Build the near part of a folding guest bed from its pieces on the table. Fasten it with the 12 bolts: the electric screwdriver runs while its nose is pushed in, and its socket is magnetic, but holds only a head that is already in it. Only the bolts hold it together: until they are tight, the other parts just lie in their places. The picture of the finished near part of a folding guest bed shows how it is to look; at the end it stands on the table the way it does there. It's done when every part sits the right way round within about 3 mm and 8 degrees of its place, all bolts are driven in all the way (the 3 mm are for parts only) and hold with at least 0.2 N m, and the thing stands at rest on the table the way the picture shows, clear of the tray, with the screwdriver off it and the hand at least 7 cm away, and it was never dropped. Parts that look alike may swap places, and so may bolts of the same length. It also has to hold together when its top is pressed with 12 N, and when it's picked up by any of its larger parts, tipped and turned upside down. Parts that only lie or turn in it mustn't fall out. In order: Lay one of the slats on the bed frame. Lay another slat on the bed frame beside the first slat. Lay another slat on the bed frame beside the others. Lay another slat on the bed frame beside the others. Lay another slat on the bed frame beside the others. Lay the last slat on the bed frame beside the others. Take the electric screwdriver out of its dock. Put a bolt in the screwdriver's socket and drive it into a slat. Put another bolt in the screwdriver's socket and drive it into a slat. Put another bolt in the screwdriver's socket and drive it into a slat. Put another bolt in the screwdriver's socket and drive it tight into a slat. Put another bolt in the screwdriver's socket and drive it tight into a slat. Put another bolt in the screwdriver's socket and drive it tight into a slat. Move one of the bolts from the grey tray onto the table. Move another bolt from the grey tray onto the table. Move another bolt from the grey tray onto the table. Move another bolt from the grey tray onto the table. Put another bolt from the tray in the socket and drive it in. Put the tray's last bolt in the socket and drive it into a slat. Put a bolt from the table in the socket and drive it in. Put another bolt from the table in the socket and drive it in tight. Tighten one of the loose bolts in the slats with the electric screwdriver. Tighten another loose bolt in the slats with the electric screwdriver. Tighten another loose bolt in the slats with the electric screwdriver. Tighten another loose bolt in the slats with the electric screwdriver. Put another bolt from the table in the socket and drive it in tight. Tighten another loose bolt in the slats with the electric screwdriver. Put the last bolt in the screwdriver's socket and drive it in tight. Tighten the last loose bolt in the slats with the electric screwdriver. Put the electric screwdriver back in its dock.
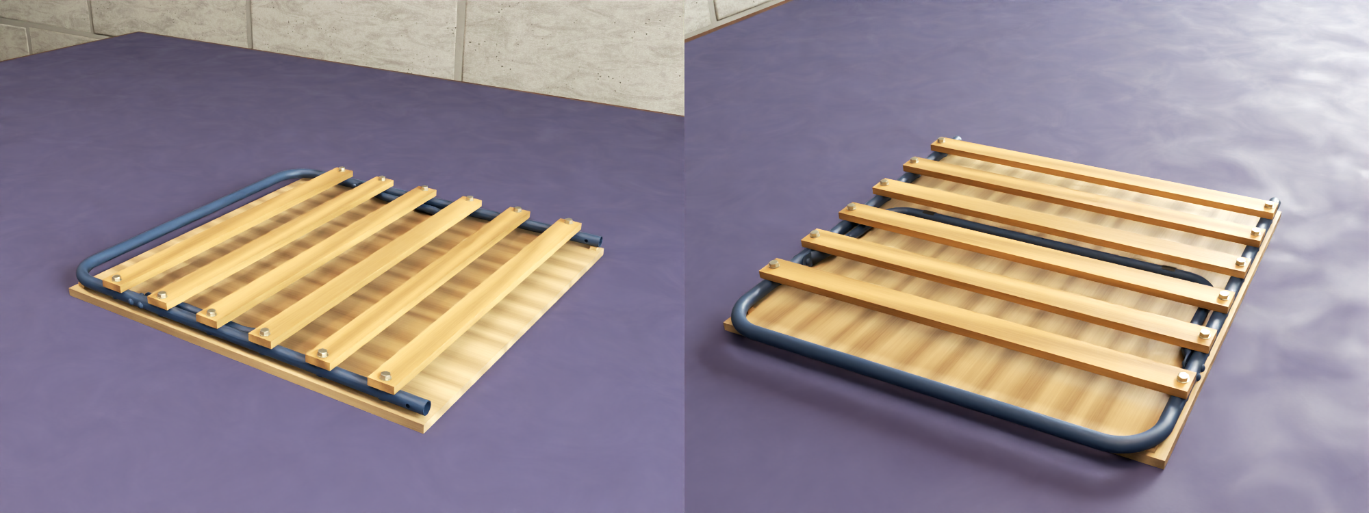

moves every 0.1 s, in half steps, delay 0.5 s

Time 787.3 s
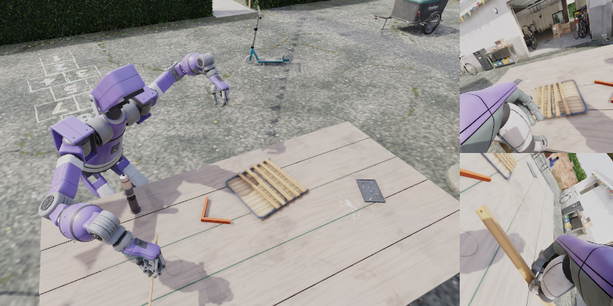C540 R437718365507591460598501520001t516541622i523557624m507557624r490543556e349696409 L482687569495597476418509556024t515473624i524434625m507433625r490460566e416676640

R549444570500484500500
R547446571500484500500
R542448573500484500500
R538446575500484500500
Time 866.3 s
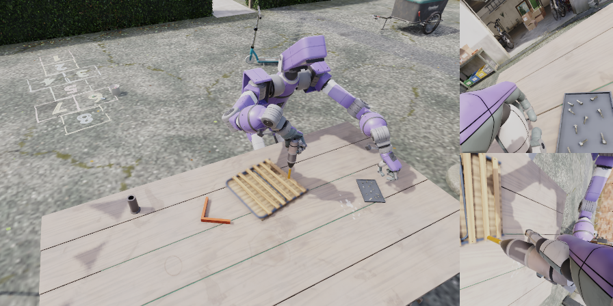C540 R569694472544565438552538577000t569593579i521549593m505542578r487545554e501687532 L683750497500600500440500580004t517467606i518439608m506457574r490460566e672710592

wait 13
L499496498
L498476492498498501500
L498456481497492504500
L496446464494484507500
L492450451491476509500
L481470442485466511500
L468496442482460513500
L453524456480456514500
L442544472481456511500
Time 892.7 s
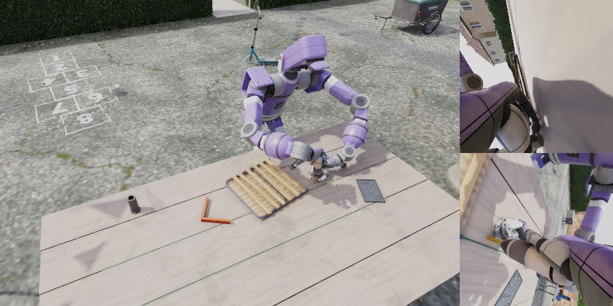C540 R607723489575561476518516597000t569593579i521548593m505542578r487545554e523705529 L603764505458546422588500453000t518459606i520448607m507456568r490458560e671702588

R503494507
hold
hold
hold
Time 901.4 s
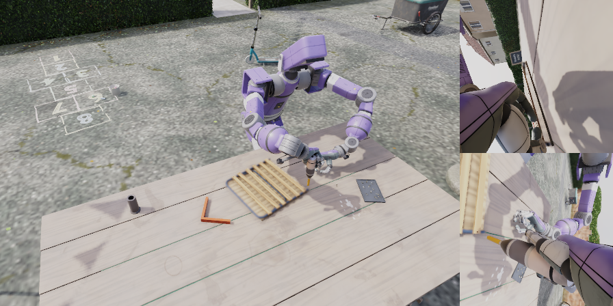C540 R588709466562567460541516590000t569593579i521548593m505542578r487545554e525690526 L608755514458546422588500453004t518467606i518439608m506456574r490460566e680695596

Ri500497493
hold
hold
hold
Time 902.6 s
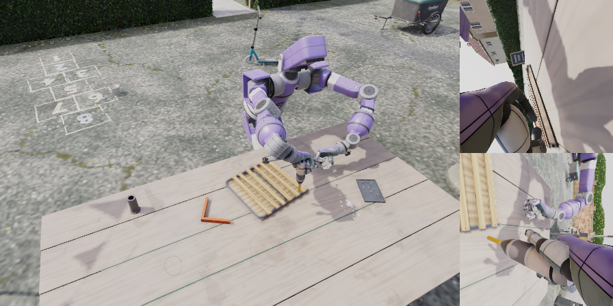C540 R576706454552570451555516582000t570593579i521548593m505542578r487545554e537674527 L609753516458546422588500453004t518467606i518439608m506456574r490460566e682693598

hold
hold
hold
hold
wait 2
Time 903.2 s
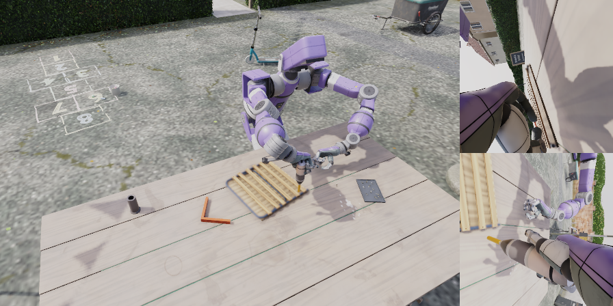C540 R576706454552570451555516582000t570593579i521548593m505542578r487545554e537674527 L609753516458546422588500453004t518467606i518439608m506456574r490460566e682693598

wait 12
L500492500502496499500
L498474501505486497500
L494456501509474496500
L493448499515462495500
L493452499521452497500
L493462499525446497500
L494472496526442499500
L497478493526440499500
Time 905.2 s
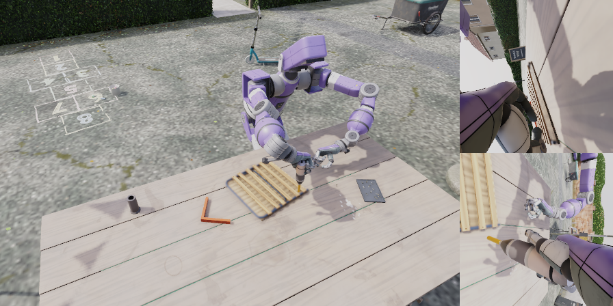C540 R576706454552570451555516582000t570593579i521548593m505542578r487545554e536674527 L609748516466549420592500461004t518467606i518439608m506456574r490460566e683688599

L501486493526440503500
L503490492525440506500
L502492490524440509500
L503492488523440511500
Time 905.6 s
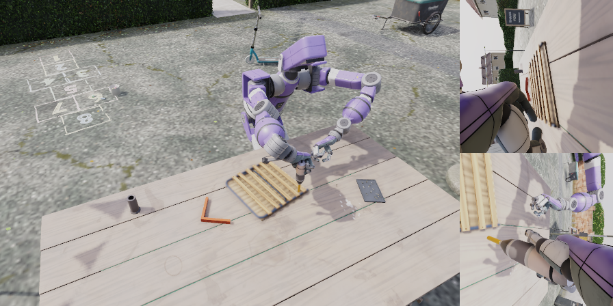C540 R576706454552570451555516582000t570593579i521548593m505542578r487545554e536674527 L609740516498563423600501499004t518467606i518439608m506456574r490460566e680672597

L506496488522440514500
L507498488521440517500
L509500487518440518500
L511502486516438519500
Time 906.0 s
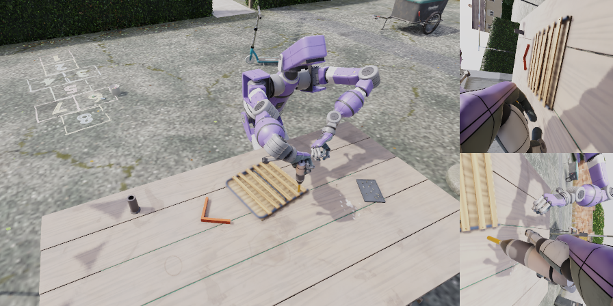C540 R576706454552570451555516582000t570593579i521548593m505542578r487545554e536674527 L610739514526577442591501542004t518467606i518439608m506456574r490460566e671663591

L514504487513440523500e481508483
L515504489509440524500
L517506490507440523500
L519508489505440524500
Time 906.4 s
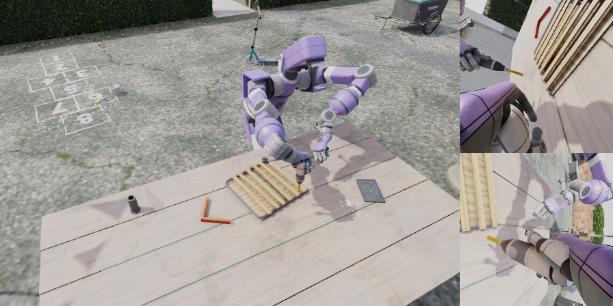C540 R576706454552570451555516582000t570593579i521548593m505542578r487545554e536674527 L612739513536588469563501578004t518467606i518439608m506456574r490460566e665661586

L521510488503440525500e496518491
L523510489499440527500
L524512491497440526500
L525514492494440525500e503520496
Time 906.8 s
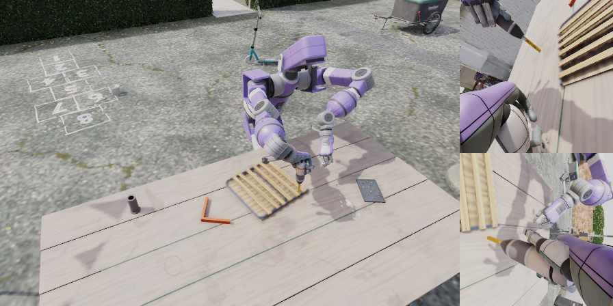C540 R576706454552570451555516582000t570593579i521548593m505542578r487545554e536674527 L615740511529595492523501597004t518467606i518439608m506456574r490460566e662664582

L525516492490440525500
L524518491486440522500
L525520492485440520500
L527524492483440519500e500528496
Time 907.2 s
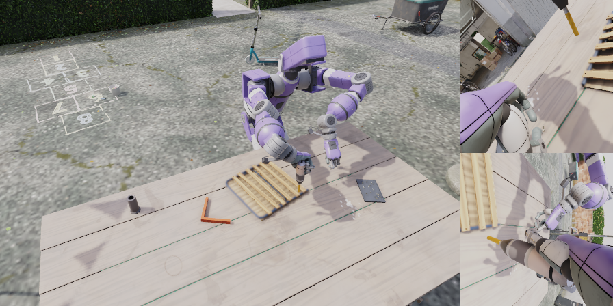C540 R576706454552570451555516582000t570593579i521548593m505542578r487545554e536674527 L619743509511599502479501598004t518467606i518439608m506456574r490460566e662669581

Re505494502 L527530492482442518500
Rr500501497e507492501 L525538492481442516500
Re508488503 L522540494482450513500
Re508490503 L521544497485458510500
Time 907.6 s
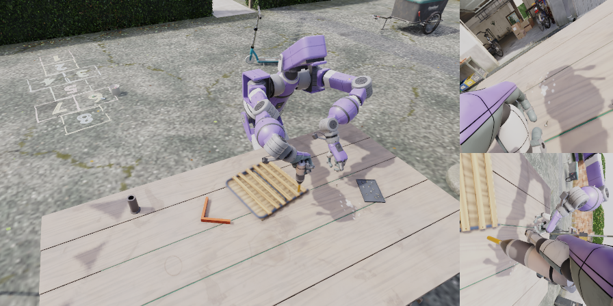C540 R576706454552570451555516582000t570593579i521548593m505542578r487545554e536674527 L624746507494600494439501579004t518467606i518439608m506456574r490460566e663674580

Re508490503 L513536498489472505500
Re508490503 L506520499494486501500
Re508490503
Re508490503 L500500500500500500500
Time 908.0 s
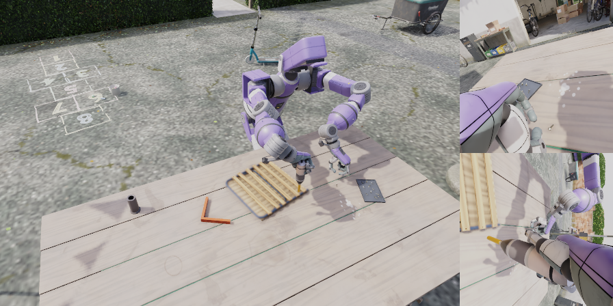C540 R576706453552570451555516582000t570593579i521548593m505542578r487545554e536675526 L629754505488597477412500548004t518467606i518439608m506456574r490460566e662682579

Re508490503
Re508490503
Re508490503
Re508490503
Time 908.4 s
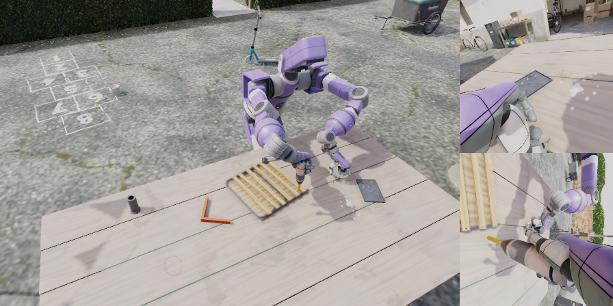C540 R576706454552570451555516582000t570593579i521548593m505542578r487545554e536675526 L631759504489595471407500536004t518467606i518439608m506456574r490460566e661686578

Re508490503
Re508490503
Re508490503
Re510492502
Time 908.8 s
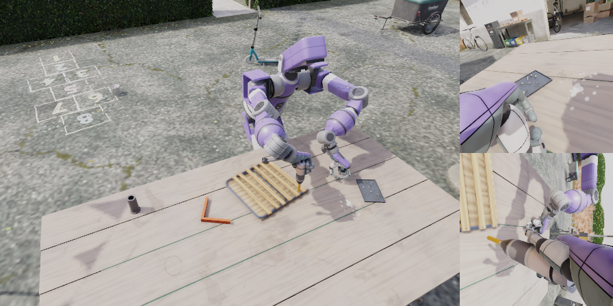C540 R576706454552570451555516582000t570593579i521548593m505542578r487545554e536675527 L631759504489595471407500536004t518467606i518439608m506456574r490460566e661686578

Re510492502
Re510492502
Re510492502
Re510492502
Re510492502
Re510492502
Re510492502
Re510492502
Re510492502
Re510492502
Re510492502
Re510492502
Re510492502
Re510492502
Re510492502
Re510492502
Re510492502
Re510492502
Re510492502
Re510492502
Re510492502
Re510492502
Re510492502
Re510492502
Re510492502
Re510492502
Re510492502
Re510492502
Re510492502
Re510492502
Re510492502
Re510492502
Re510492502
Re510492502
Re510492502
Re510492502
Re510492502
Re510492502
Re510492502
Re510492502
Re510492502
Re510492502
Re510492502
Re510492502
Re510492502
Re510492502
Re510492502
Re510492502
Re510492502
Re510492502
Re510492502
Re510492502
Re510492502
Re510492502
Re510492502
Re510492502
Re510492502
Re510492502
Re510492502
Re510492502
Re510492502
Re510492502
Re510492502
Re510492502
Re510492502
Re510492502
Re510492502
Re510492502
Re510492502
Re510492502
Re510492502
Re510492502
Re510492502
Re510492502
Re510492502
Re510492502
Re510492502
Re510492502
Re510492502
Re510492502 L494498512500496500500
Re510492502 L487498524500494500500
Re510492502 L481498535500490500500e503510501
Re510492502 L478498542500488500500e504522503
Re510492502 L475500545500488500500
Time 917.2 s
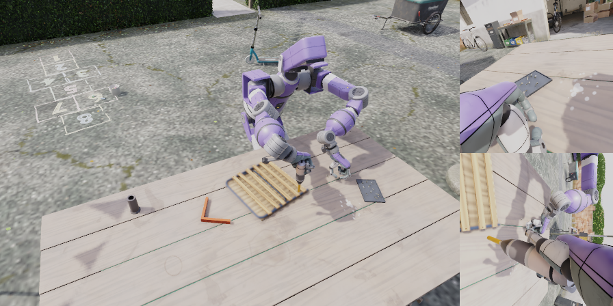C540 R576706454552570451555516582000t570593579i521548593m505542578r487545554e536675527 L631759504489595471407500536004t518467606i518439608m506456574r490460566e661686578

Re510492502 L474500543500488500500
Re510492502 L477500540500488500500
Re510492502 L480500532500490500500
Re510492502 L489500519
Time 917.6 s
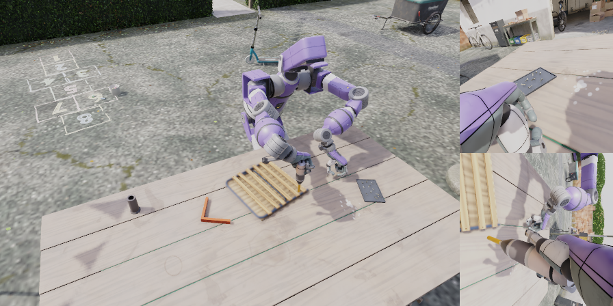C540 R576706454552570451555516582000t570593579i521548593m505542578r487545554e536675526 L628758511491595470404500530004t518467606i518439608m506456574r490460566e661688578

Re510492502
Re510492502 L501500502
Re510492502
Re510492502
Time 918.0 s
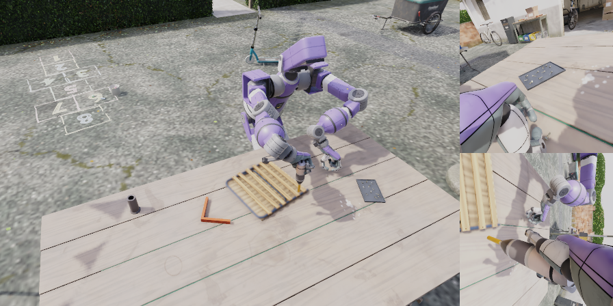C540 R576706454552570451555516582000t570593579i521548593m505542578r487545554e536675526 L623758519493595469402500522004t518467606i518439608m506456574r490460566e660689578

Re510492502
Re510492502
Re510492502
Re510492502
Re510492502
Re510492502
Re510492502
Re510492502
Re510492502
Re510492502
Re510492502
Re510492502
Re510492502
Re510492502
Re510492502
Re510492502
Re510492502
Re510492502
Re510492502
Re510492502
Re510492502
Re510492502
Re510492502
Re510492502
Re510492502
Re510492502
Re510492502
Re510492502
Re510492502
Re510492502
Re510492502
Re510492502
Re510492502 L498504496500494500500
Re510492502 L498508490502486499500
Re510492502 L496514486502480499500
Re510492502 L495516485500476500500
Re510492502 L495518485500476500500
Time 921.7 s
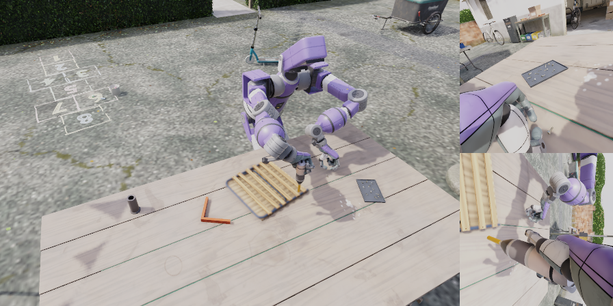C540 R576706454552570451555516582000t570593579i521548593m505542578r487545554e536675527 L623758520494595469402500521004t518467606i518439608m506456574r490460566e660689578

Re510492502 L497516484500478500500
Re510492502 L498516490499484498500
Re510492502 L497516495499490498500
Re510492502 L499516498
